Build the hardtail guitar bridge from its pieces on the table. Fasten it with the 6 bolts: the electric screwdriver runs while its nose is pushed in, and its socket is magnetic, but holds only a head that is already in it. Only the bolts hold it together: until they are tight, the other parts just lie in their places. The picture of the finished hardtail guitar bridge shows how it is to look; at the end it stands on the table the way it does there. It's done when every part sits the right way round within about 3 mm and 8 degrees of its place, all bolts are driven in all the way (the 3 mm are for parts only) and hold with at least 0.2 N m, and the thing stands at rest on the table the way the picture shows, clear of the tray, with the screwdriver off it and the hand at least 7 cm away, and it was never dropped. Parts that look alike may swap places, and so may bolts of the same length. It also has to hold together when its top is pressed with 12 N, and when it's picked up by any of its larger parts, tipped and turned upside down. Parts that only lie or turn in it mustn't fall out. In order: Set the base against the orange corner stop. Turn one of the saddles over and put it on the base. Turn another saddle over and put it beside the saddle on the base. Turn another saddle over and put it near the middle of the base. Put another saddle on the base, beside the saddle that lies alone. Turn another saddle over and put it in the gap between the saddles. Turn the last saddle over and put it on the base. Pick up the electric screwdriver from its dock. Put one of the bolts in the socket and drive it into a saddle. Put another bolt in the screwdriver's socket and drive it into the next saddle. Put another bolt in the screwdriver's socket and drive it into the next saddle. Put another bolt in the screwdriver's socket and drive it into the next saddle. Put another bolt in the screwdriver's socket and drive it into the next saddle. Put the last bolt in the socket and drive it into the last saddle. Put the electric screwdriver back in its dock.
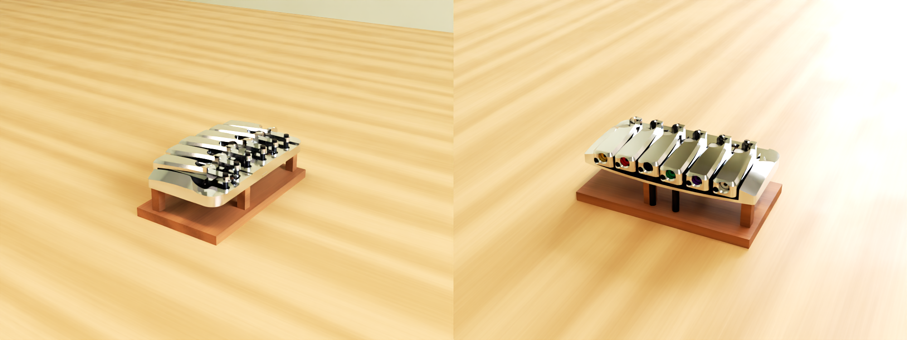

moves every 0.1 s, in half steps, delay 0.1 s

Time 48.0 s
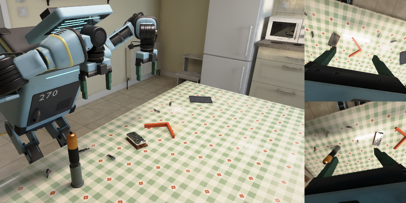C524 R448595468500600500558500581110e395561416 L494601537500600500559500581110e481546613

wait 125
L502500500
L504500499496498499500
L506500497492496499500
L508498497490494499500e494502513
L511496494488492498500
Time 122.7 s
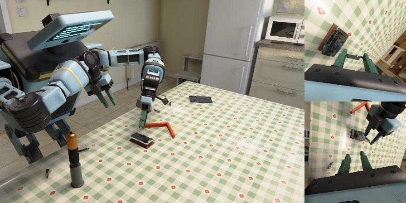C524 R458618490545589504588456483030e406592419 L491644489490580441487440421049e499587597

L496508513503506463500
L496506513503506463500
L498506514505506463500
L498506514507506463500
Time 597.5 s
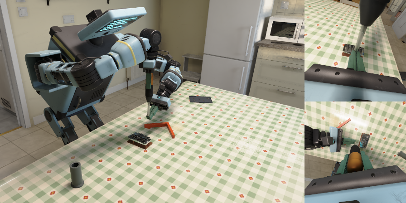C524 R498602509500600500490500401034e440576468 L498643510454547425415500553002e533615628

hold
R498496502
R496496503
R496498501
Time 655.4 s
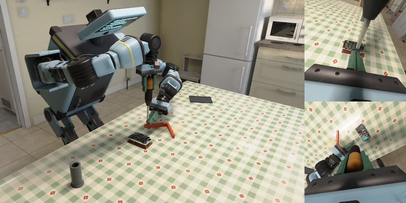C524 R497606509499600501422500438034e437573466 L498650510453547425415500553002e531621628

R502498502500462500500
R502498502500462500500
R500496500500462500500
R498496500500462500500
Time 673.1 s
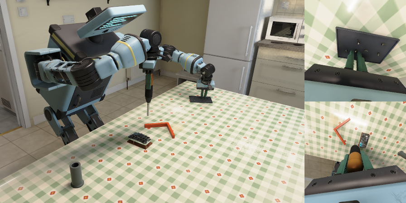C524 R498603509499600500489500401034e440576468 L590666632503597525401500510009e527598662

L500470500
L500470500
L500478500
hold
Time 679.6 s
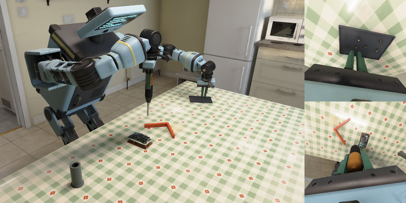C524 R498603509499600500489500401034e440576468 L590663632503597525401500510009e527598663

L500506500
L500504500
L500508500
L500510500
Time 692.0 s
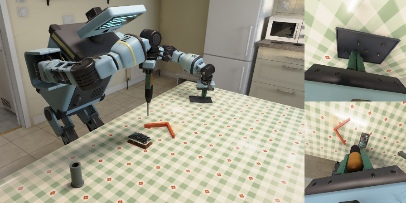C524 R498603509499600500489500401034e440576468 L590667632503597525401500510002e527599662

L493464495
L483450482
L468454458495502505500
L452470434489504508500
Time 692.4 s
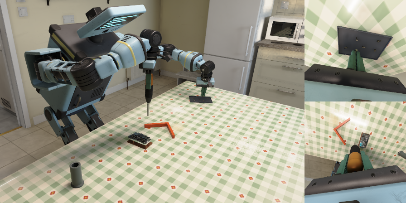C524 R498603509499600500489500401034e440576468 L587659629503597524401500510002e526596664

L440484420483506510500
L433492414478508515500
L433498414474508518500
L435502414472508518500
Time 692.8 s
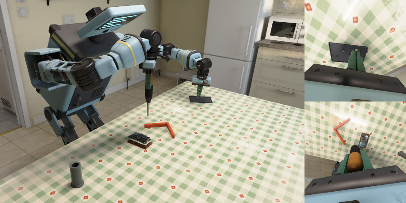C524 R498603509499600500489500401034e440576468 L574656611495599511402493516002e526597663

L435498412470510516500e501502496
L431496413470510516500
L431494411470508516500
L429496411468508515500
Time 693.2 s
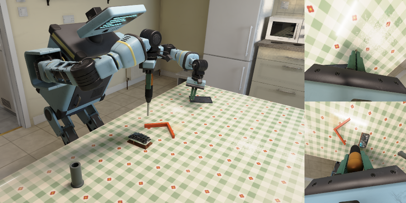C524 R498602509499600500489500401034e440576468 L558655590482598488405486526002e527598662

L431496411467508513500
L431496413469508512500
L431494415469510512500e504514485
L431492415467508513500
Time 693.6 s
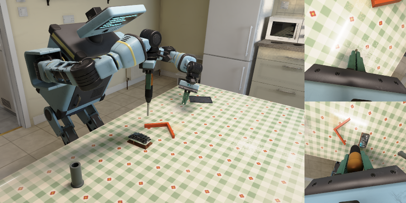C524 R498602509499600500489500401034e440576468 L544654571472591468408484536002e528602659

L431494415467508513500
L432494417467508511500
L434494418467506509500
L432494419467506509500e503526477
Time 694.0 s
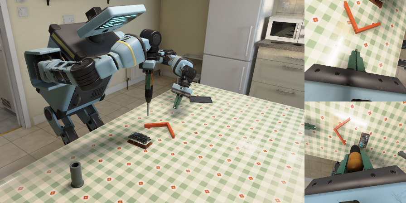C524 R498603509499600500489500401034e440576468 L529652553463578449411487544002e528607655

L432494417467506509500
L434492416467506509500
L436490416467504507500
L436492416467504507500
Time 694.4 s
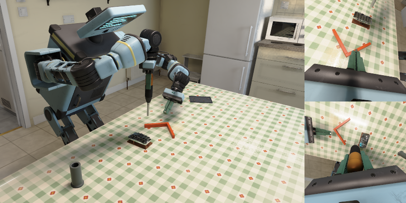C524 R498602509499600500489500401034e440576468 L516651536457563436414492550002e529615647

L436492418473502506500e499536448
L438490420478502505500
L445486427486502502500
L455484440494500501500
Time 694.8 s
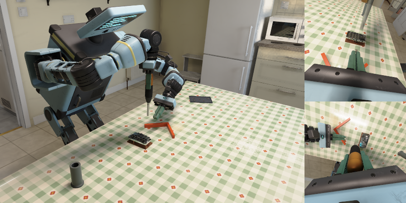C524 R498603509499600500489500401034e440576468 L502649517453548426415499553002e529622635

L472482458
L484484474
L492492489
L497496496498500500500
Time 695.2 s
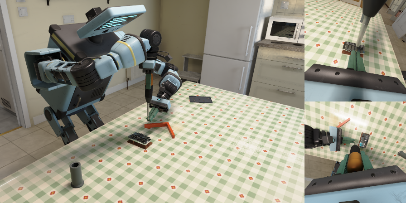C524 R498602509499600500489500401034e440576468 L498646510453548425415500553002e529621628

hold
hold
hold
hold
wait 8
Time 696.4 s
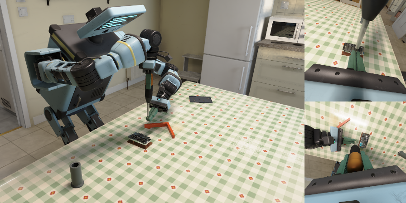C524 R498603509499600500489500401034e440576468 L497645510453547425415500553002e529622628

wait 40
L500498500
L500496500
L500496498
L502496498
L502496500
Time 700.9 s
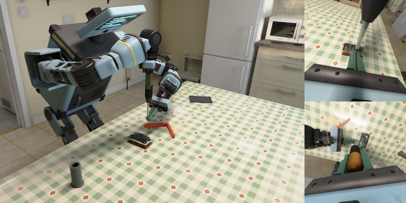C524 R498603509499600500489500401034e440576468 L498645510453547425415500553002e529621628

L500494500
hold
L500496500
L500496500
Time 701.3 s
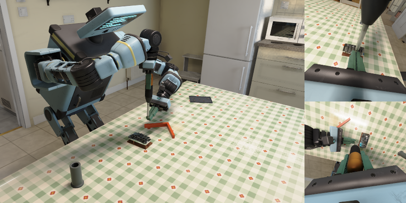C524 R498603509499600500489500401034e440576468 L498644510453547425415500553002e530621628

L500496500
L500496500
L498496500
L498496500
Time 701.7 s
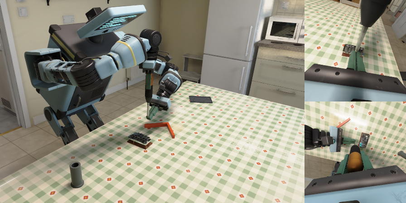C524 R498602509499600500489500401034e440576468 L497643510453547425415500553002e530621628

L500494500
R500498500 L502500500
hold
hold
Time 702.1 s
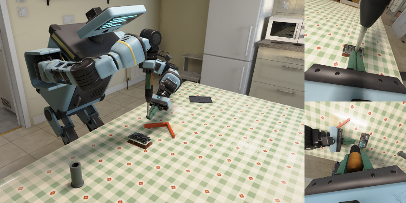C524 R498602509499600500489500401034e440576468 L498643510453547425415500553002e530621628

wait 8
R500498500
R502498500
hold
R502500502
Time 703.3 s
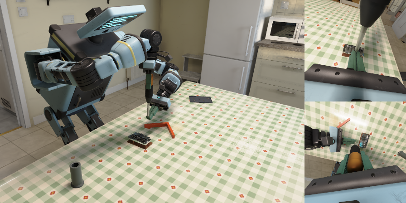C524 R498602509499600500489500401034e440576468 L498643510453547425415500553002e530621628

R500498502
R498498502
R496498503
hold
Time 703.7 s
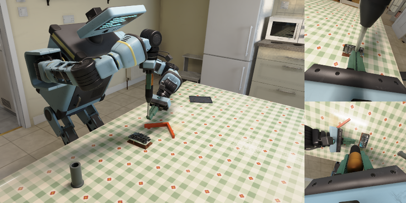C524 R498602509499600500489500401034e440576468 L498643510453547425415500553002e530621628

R498498500
R498498498
hold
R500500498
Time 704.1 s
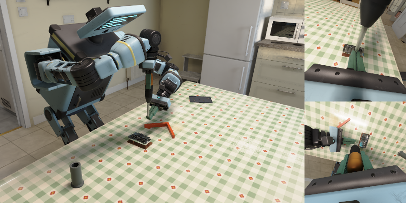C524 R497602509499600500489500401034e439576467 L498643510453547425415500553002e530621628

R502500500500508502500
R502498502500524502500
R500498502500536500500
R498498502500538500500
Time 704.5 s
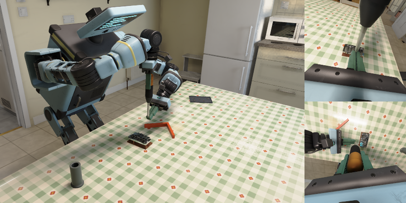C524 R498603509499600500471500404034e440576468 L498643510453547425415500553002e530621628

R498498502500538500500
R498498502502538500500
R498496500502538500500
R498498500502538502500
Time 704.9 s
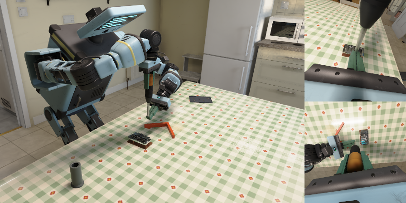C524 R497603509500600500448500415034e439575467 L498643510453547425415500553001e530621628

R500498500502538502500
R500498500500538502500
R500498500500538502500 L500500500
R500498502500538500500
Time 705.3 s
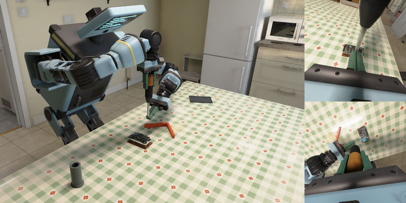C524 R498603509499600501426500433034e439575467 L498643510453547425415500553002e530621628

R500498502500538500500
R500500500502538500500
R500500500502538500500
R500498500502538500500
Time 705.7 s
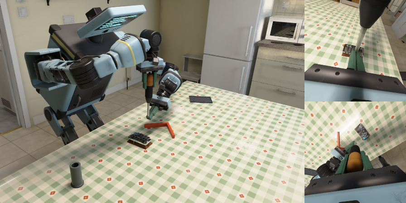C524 R497603509499600501408500461034e439574467 L498643510453547425415500553002e530621628

R500498502500530500500
hold
hold
R500498500502500500500
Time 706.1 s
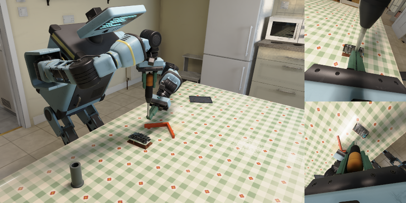C524 R497603509499600501405500470034e439574467 L498643510453547425415500553001e530621628

hold
hold
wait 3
R500496502
R500494502
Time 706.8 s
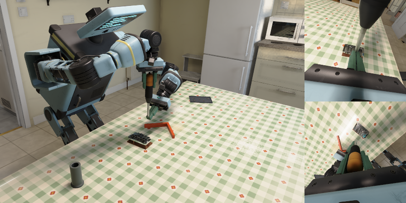C524 R497603509499600501405500470034e439574467 L498643510453547425415500553001e530621628

Re496490499
hold
hold
hold
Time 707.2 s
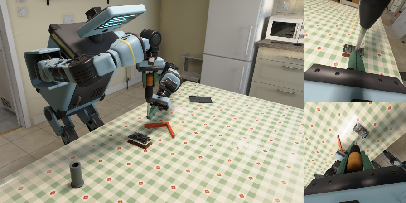C524 R497603509499600501405500470034e438573467 L498643510453547425415500553001e529620628

hold
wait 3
R500494500
Re494488499
hold
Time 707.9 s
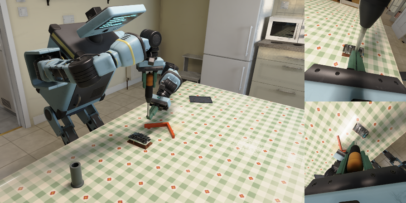C524 R498603509499600501405500470034e438572467 L498643510453547425415500553001e530621628

hold
hold
hold
hold
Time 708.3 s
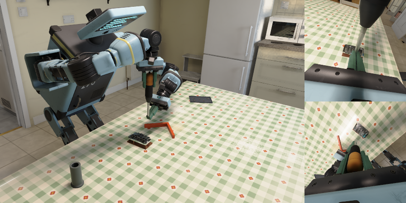C524 R497602509499600501405500470034e438571467 L498643510453547425415500553001e530621628

hold
hold
hold
hold
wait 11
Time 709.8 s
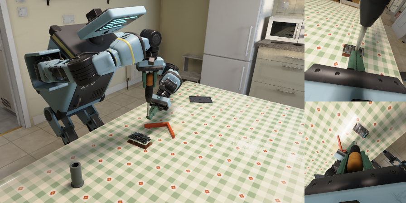C524 R497602509499600501405500470034e438571467 L498643510453547425415500553001e530621628

hold
hold
hold
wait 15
L500502500500500500540
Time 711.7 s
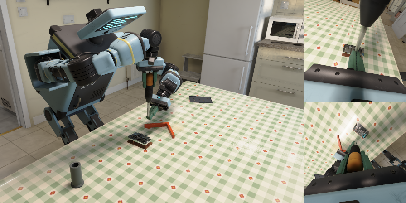C524 R497602509499600501405500470034e438571467 L498643510453547425415500553001e530621628

L500502500500500500540
L500500500500500500540
R498496500 L498500500500500500540
L500500500500500500540
